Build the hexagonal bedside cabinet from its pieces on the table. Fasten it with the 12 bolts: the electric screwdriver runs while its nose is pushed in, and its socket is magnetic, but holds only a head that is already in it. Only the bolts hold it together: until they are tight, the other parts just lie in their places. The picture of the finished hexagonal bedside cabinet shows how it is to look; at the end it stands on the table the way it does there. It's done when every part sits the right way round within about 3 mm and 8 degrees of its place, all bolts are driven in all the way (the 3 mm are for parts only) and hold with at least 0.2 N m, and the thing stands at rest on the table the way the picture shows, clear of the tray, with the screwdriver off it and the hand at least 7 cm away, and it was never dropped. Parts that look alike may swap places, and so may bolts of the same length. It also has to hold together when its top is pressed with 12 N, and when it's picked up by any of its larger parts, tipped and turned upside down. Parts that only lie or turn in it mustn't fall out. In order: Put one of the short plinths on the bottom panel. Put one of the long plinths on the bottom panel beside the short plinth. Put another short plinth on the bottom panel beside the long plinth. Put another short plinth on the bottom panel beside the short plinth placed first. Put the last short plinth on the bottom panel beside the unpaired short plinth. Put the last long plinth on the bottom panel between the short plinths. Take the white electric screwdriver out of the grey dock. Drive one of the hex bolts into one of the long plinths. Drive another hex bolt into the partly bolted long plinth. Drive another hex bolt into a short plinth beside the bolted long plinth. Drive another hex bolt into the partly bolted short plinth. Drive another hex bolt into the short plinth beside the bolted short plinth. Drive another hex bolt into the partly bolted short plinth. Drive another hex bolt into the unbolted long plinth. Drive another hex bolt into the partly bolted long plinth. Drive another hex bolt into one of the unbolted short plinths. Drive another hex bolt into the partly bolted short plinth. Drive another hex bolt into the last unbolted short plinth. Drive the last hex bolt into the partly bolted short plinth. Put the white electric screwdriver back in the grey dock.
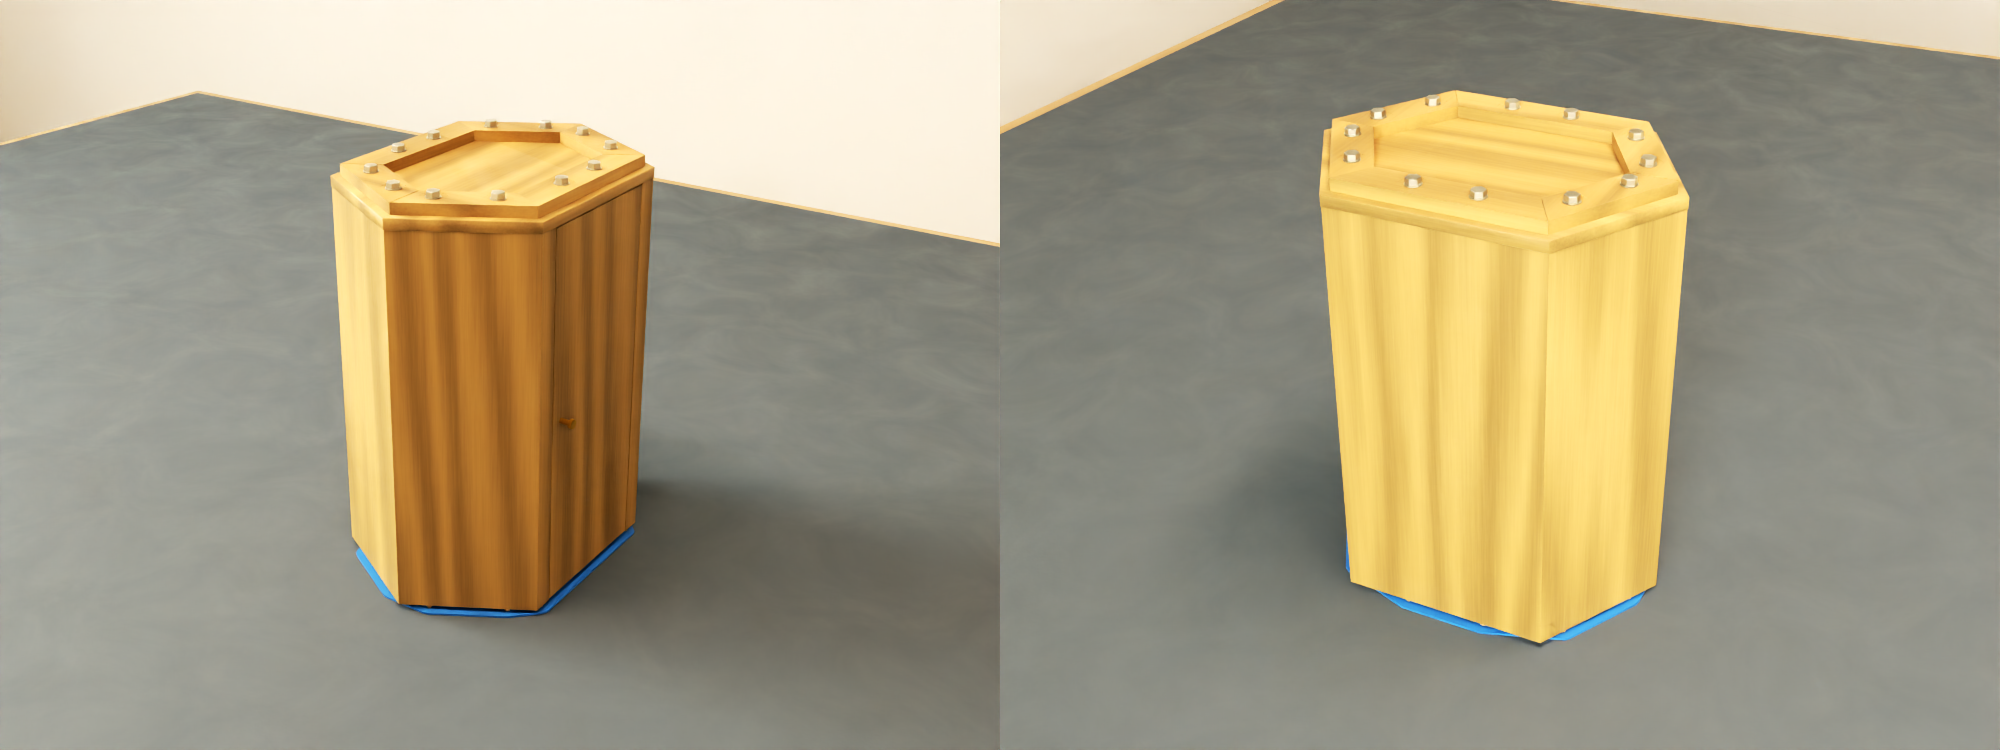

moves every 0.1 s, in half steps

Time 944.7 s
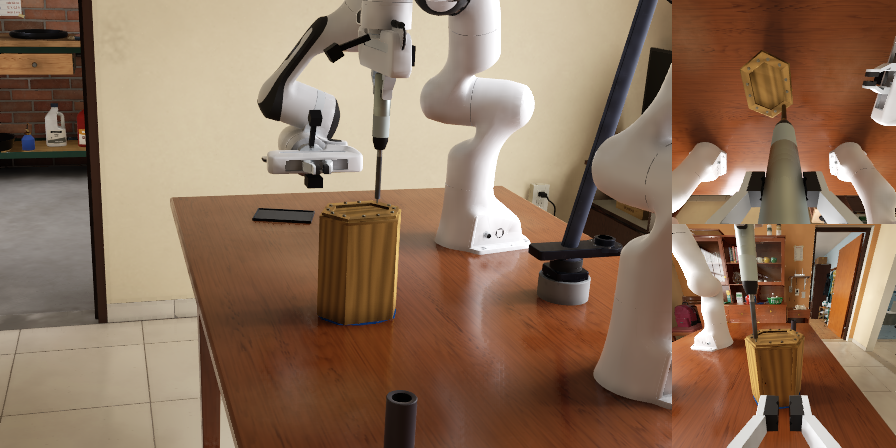C517 R496601671525501403403500475009e548505703 L522558635499600500475500597031e631496584

L502504500
L502508500
L500508500e503502506
L500508500
L502510500
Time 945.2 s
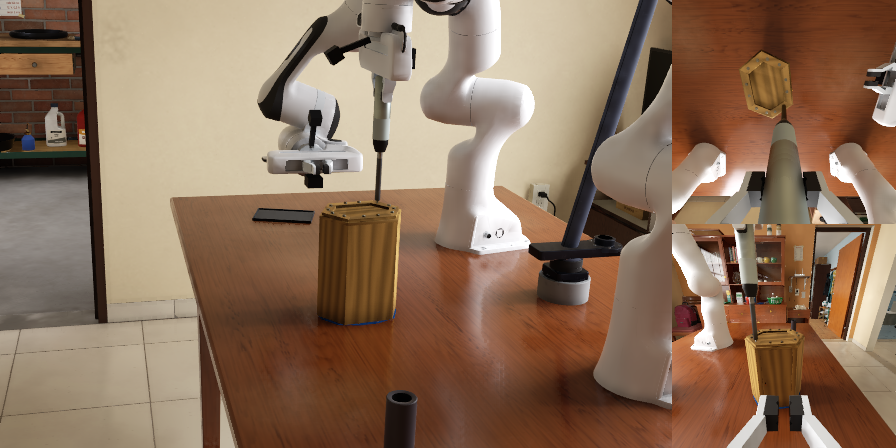C517 R496601671525501403403500475009e548505703 L522560635499600500475500597031e631496585

hold
L500508500
hold
hold
hold
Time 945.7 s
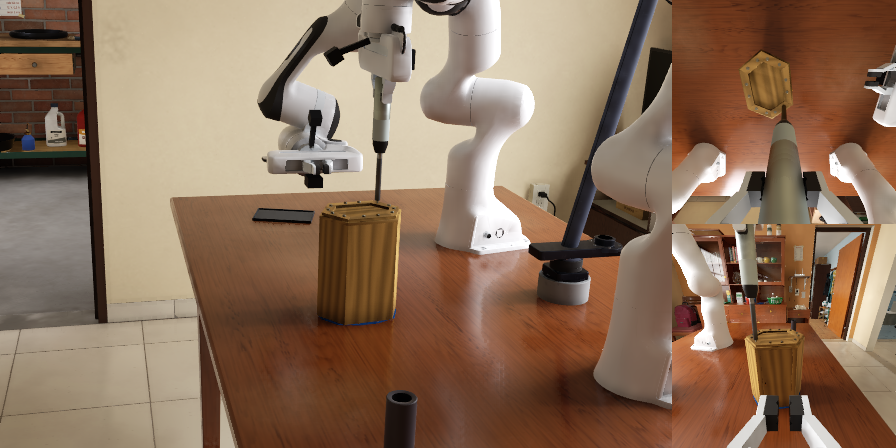C517 R496601671525501403403500475009e548505703 L522560635499600500475500597031e631496585

hold
L500508500
hold
L500508500
L500508500
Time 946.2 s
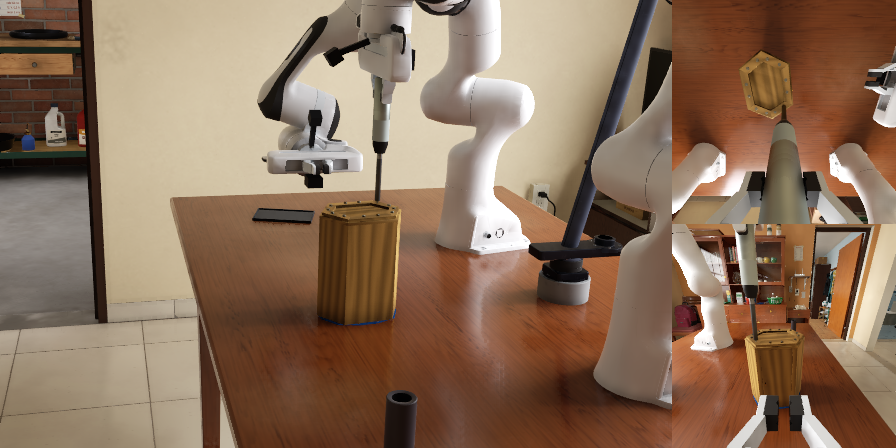C517 R496601671525501403403500475009e548505703 L522560635500600500475500597031e631496585

hold
hold
L502506500
hold
hold
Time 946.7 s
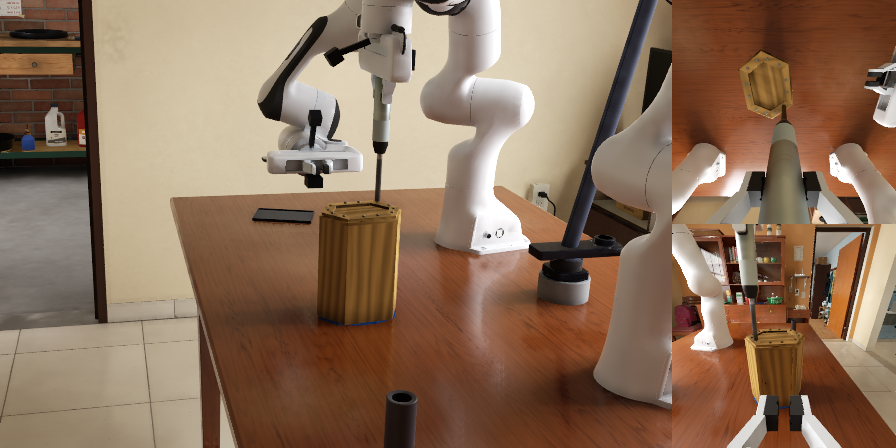C517 R496601671525500403403500475009e548505703 L522560635499600500475500597031e631496585

hold
hold
hold
hold
L500508500
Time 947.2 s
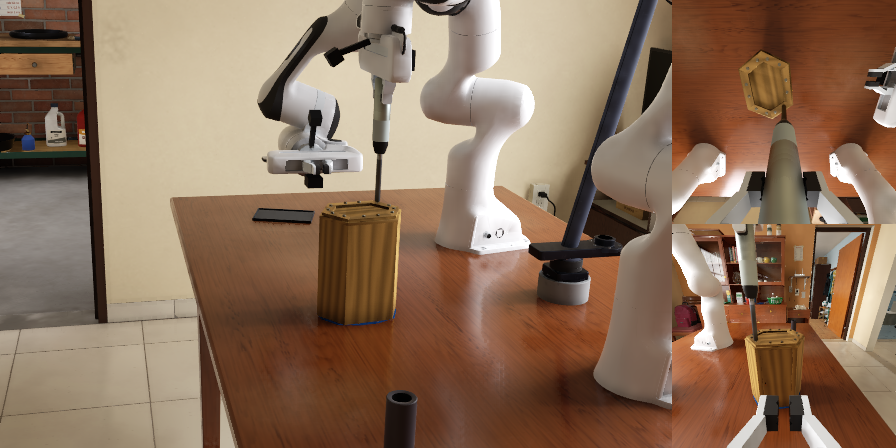C517 R496601671525501403403500475009e548505703 L522560635499600500475500597031e631496585

hold
hold
hold
hold
hold
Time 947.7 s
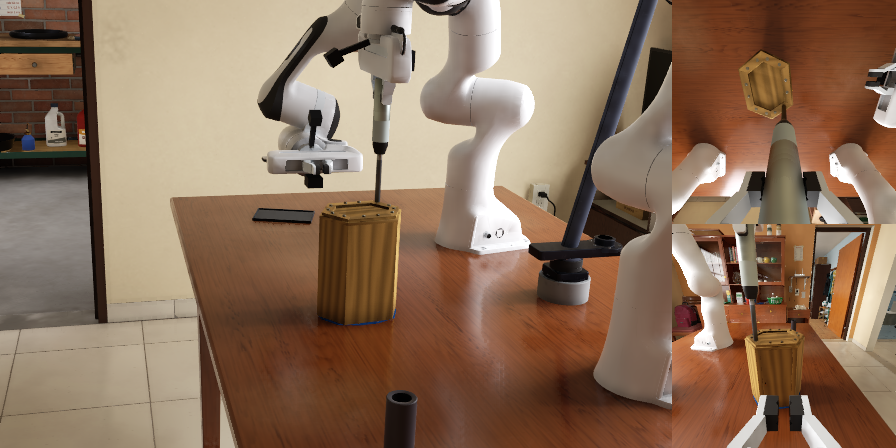C517 R496601671525501403403500475009e548505703 L522560635499600500475500597031e631496585

hold
hold
L500508500
hold
hold
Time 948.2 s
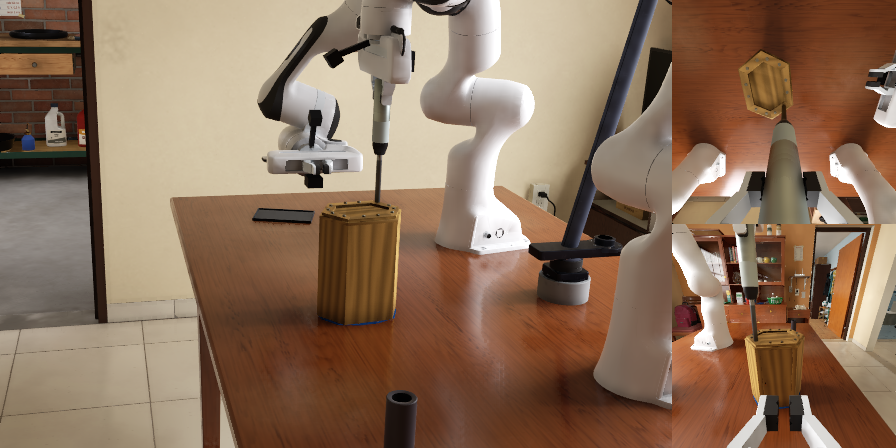C517 R496601671525501403403500475009e548505703 L522561635500600500475500597031e630496585

hold
hold
hold
L500508500
hold
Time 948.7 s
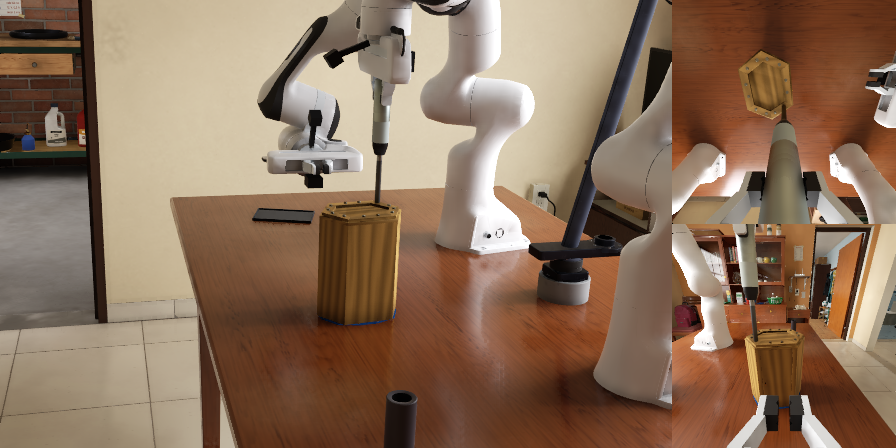C517 R496601671525501403403500475009e548505703 L522561635500600500475500597031e630496585

hold
L502506500
hold
hold
L500508500
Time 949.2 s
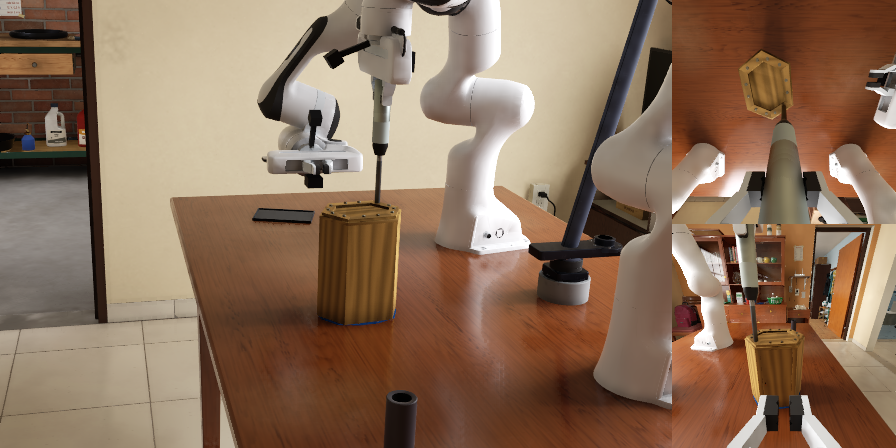C517 R496601671525500403403500475009e548505703 L522561635499600500474500597031e631496585

hold
hold
hold
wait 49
L502500502
L500492502
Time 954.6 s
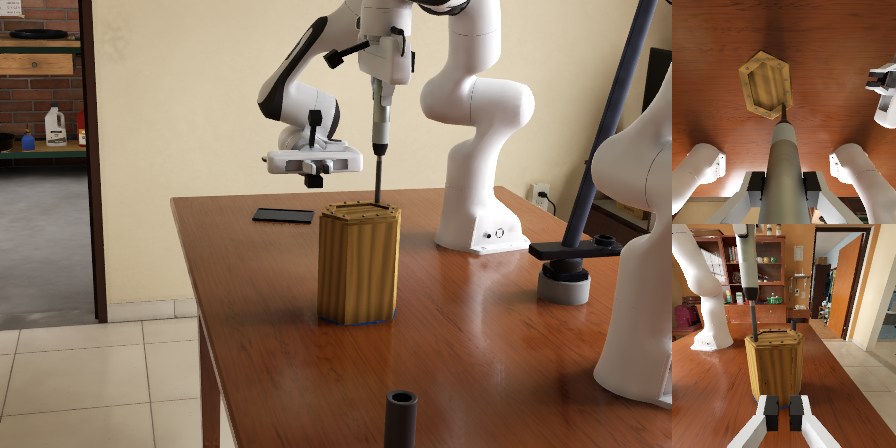C517 R496601671525501403403500475009e548505703 L522561635500600500475500597031e631496585

L500480500
L500464498
L499452490
L500452482
L500460462
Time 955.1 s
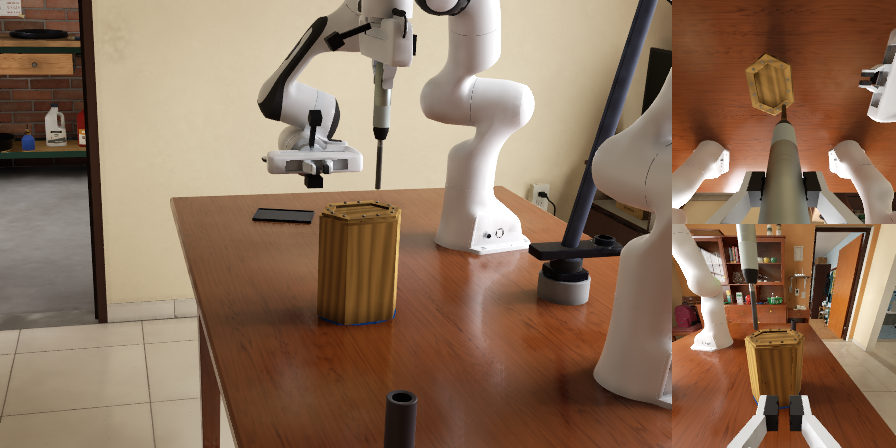C517 R496601671525500403403500475009e548505703 L522552633499600500475500597031e632496584

L498466440
L498476418
L503486405
L504494397e531508507
L503500393
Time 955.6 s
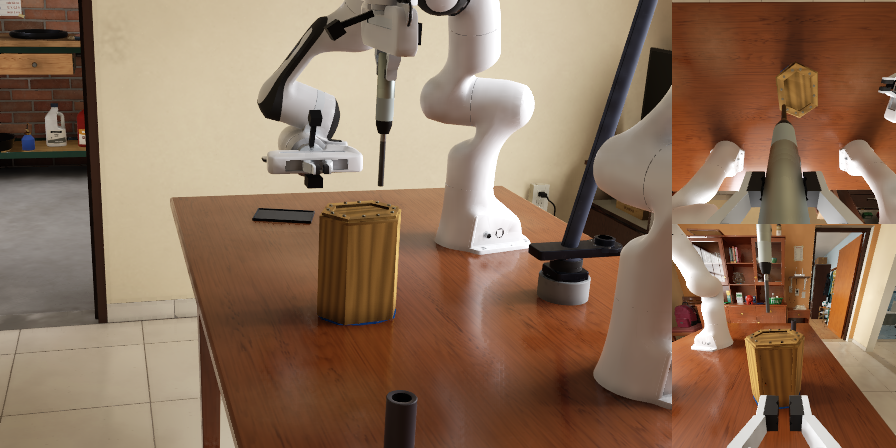C517 R496601671525500403403500475009e548505703 L522547614499600501475499597031e639497585

L501502393
L501506393
L501508393
L499510394
L502510395
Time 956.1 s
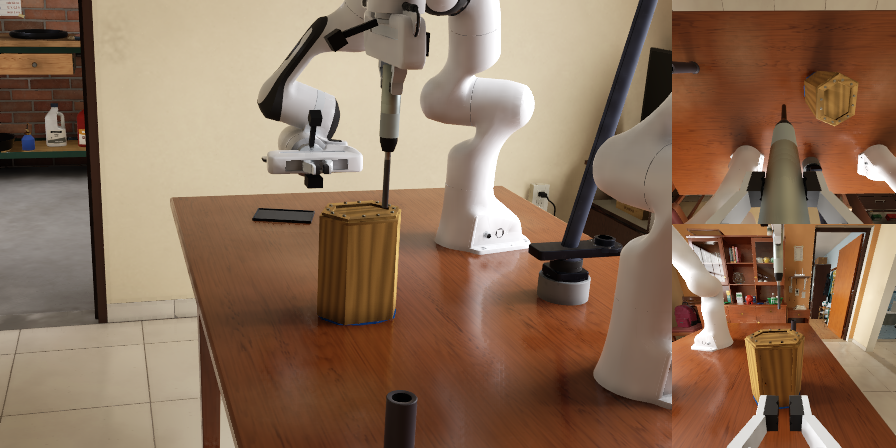C517 R496601671525500403403500475009e548505703 L522549583499600500475499597031e643498584

L506512395e498500500
L505514393
L501514391
L499514390
L501512389
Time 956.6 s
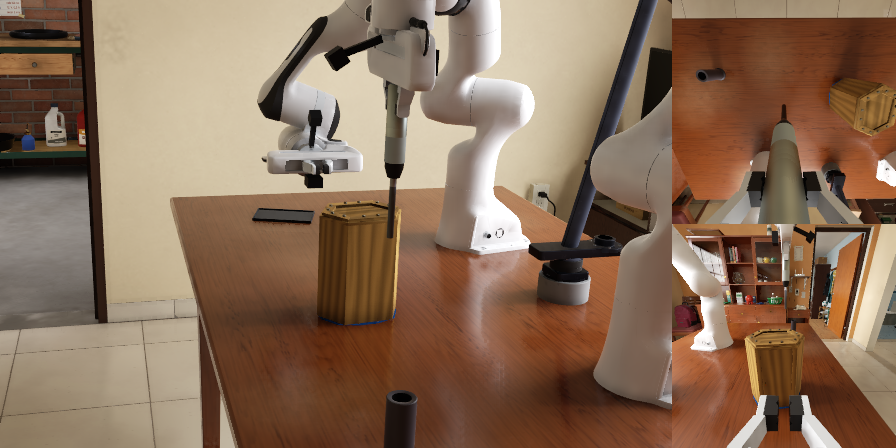C517 R496601671525500403403500475009e548505703 L523553555499600500475499597031e640496581

L501516389
L499520394
L502526397
L504526399
L504526399e465492475
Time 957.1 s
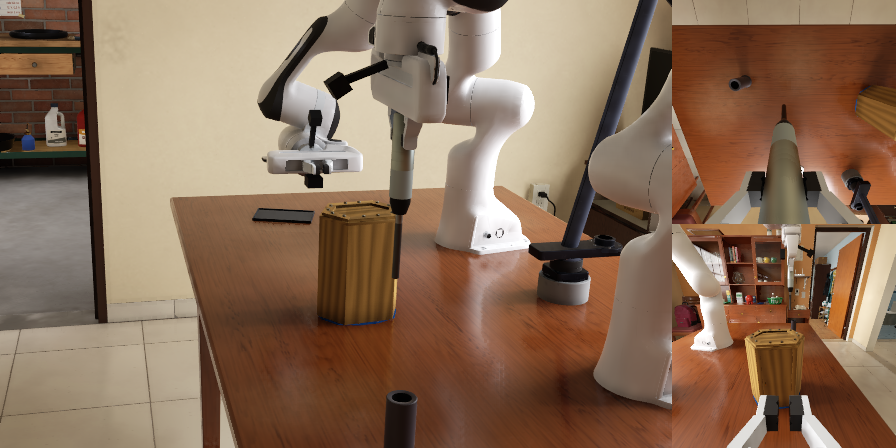C517 R496601671525501403403500475009e548505703 L523559527499600500475499597031e633494575

L502526397
L502526397
L502528399
L499532406
L497540414
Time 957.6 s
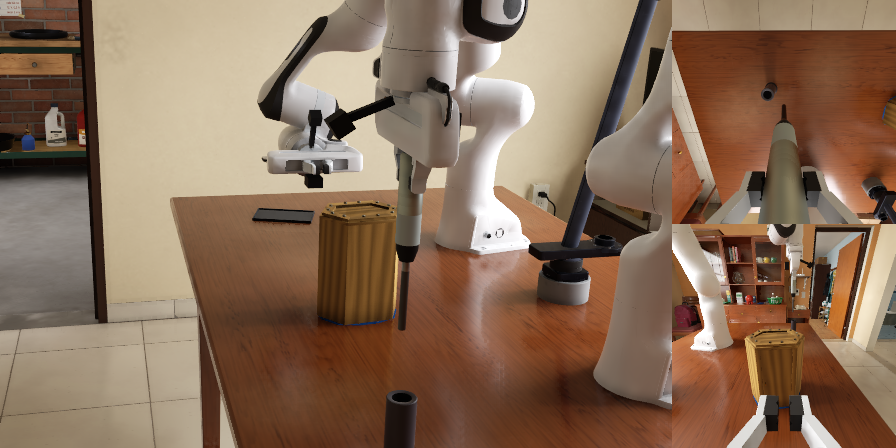C517 R496601671525501403403500475009e548505703 L524567500499600500475500597031e624492565

L498546436
L498548464
L498540484
L499530494
L500514500
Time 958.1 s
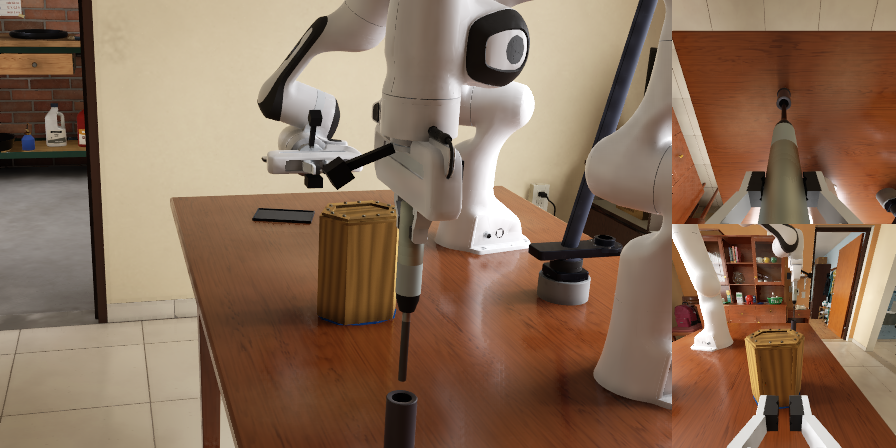C517 R496601671525501403403500475009e548505703 L524578490499600500475500597031e618492558

hold
hold
hold
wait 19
L500502498
L500512498
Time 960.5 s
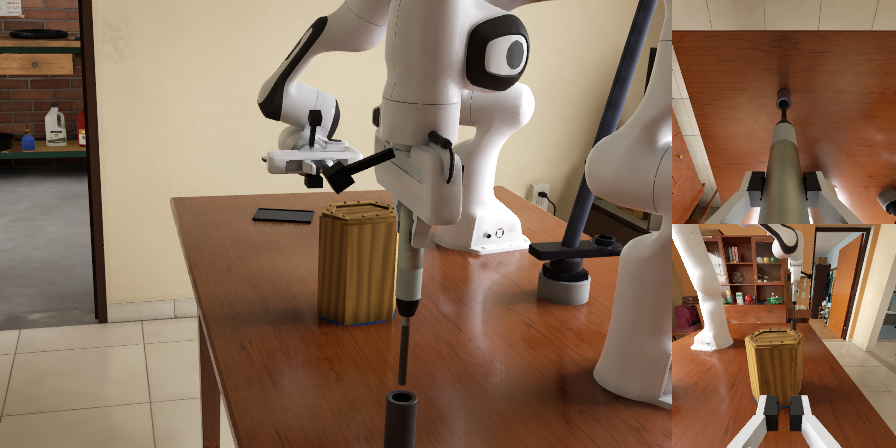C517 R496601671525501403403500475009e548505703 L524579490499600500475500597031e618492558

L500526498
L500544500
L500562502
L500578502
L500580500
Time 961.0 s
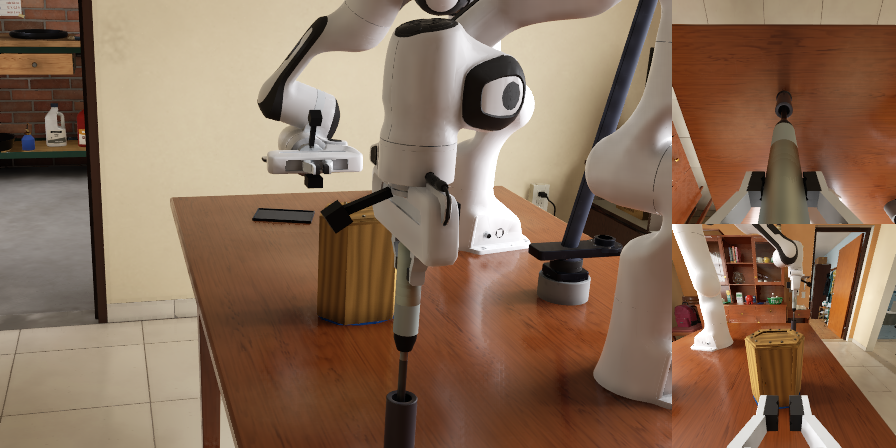C517 R496601671525501403403500475009e548505703 L524592490499600500475500597031e614493554

L500570500
L500554500
L500540502
L502528502
L500518500
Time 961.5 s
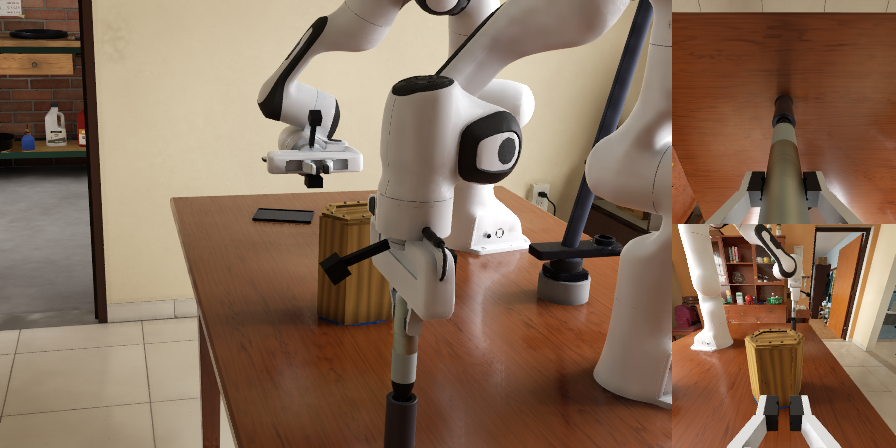C517 R496601671525501403403500475009e548505703 L524606490499600500475500597031e609495548

L500510500
L500504500
L498500500
hold
L500498500
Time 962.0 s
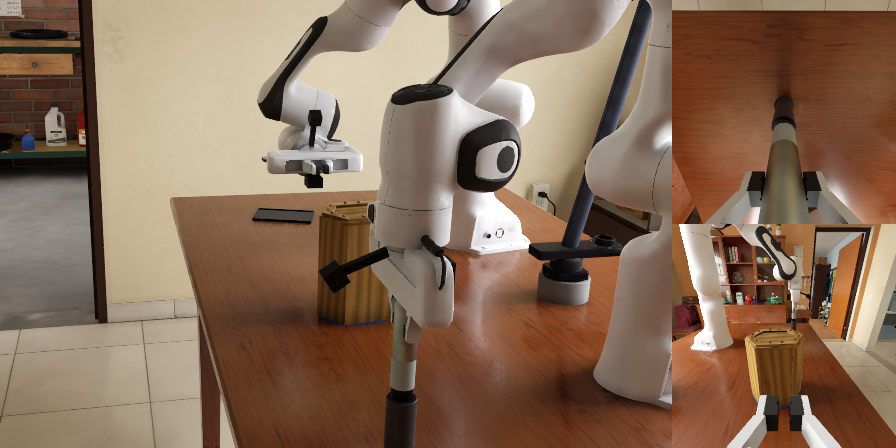C517 R496601671525501403403500475009e548505703 L524608490499600500475500597031e608495547

hold
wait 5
L500500500500500500529
hold
hold
hold
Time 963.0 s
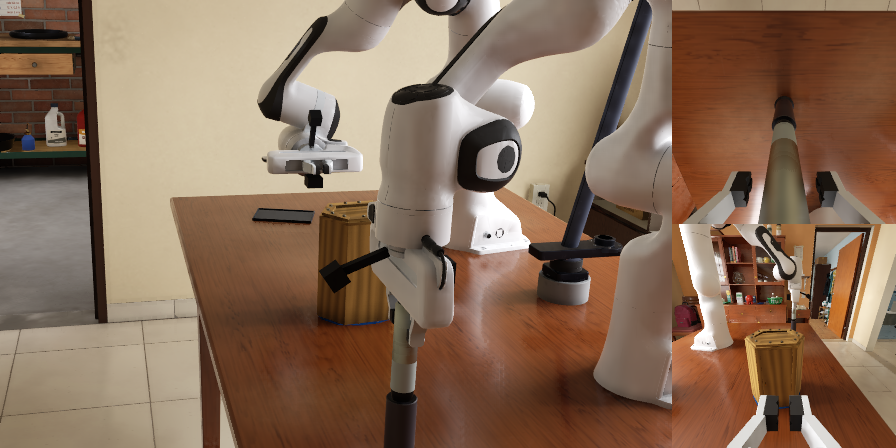C517 R496601671525501403403500475009e548505703 L524608490499600500475500597060e608495547

hold
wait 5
L500498500
L498492498
L498480498
L500464500
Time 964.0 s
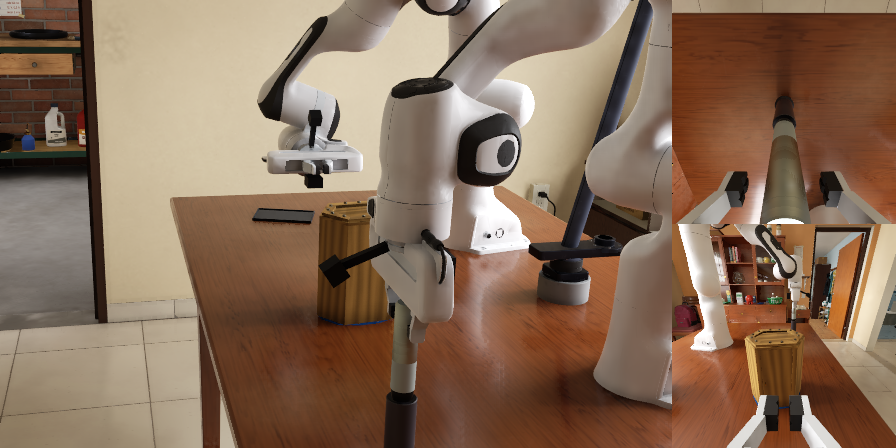C517 R496601671525501403403500475009e548505703 L524605490499600500475500597060e608495548

L502450500
L504436500
L504432500
L500436500
L500450500
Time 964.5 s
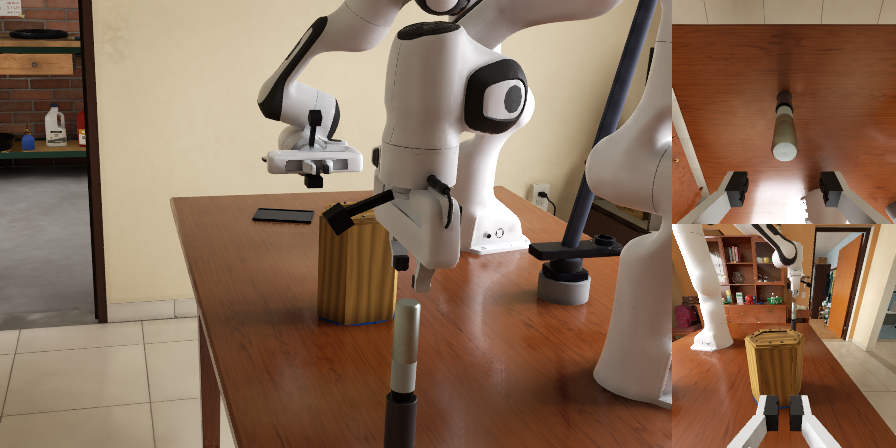C517 R496601671525500403403500475009e548505703 L524591490499600500475500597060e615493554

L498466500
L498480500
L500492502
hold
L500500500
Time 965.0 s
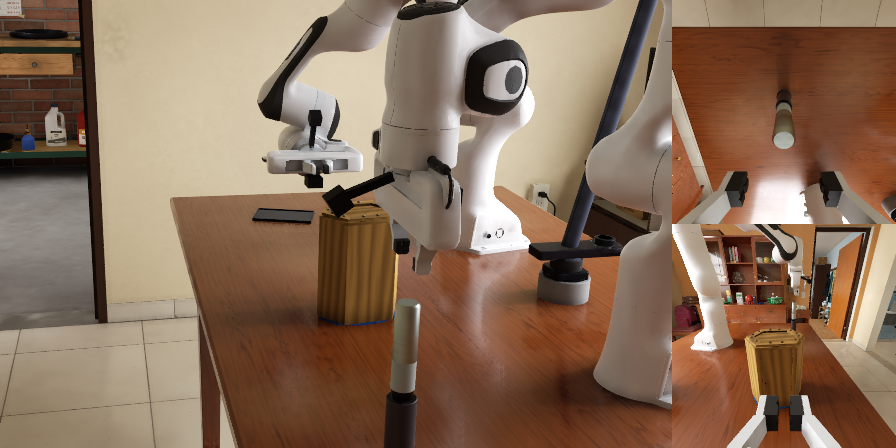C517 R496601671525501403403500475009e548505703 L524586490499600500475500597060e616493556

hold
hold
hold
hold
hold
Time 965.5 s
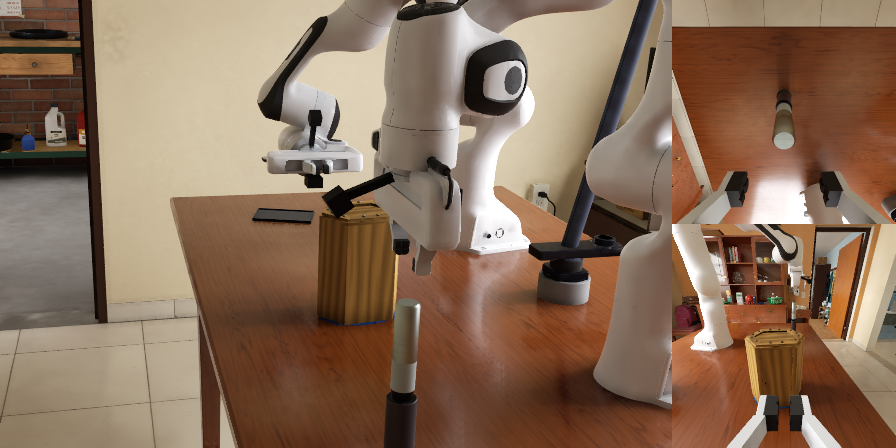C517 R496601671525500403403500475009e548505703 L524586490499600500475500597060e616493556

hold
hold
hold
hold
hold
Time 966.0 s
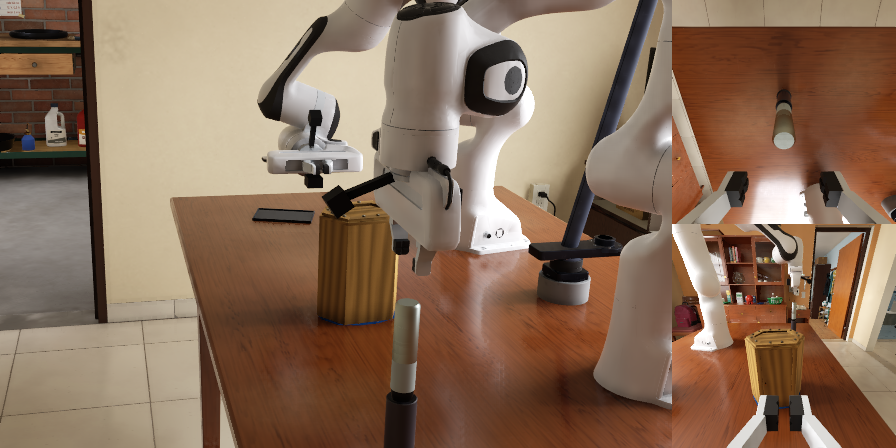C517 R496601671525500403403500475009e548505703 L524586490499600500475500597060e616493556

done
